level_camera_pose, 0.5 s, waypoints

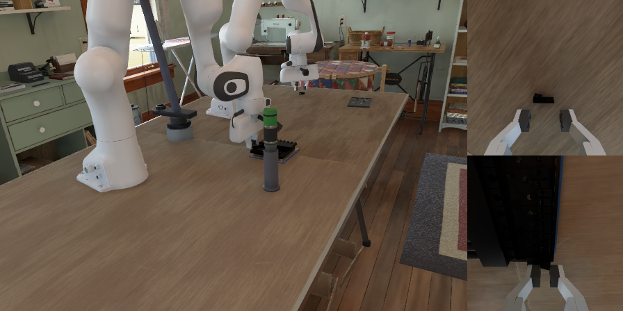R 34 446 1141, 1 100 0, -55 0 -84, 11. L 322 459 1920, 6 95 -31, -98 0 -19, 36. Camera 1251, -2 39 92, 100 6 0
R508612535501600500445500416011 L581615730506595469402500481036

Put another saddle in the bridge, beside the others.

R508613535501600500445500416008
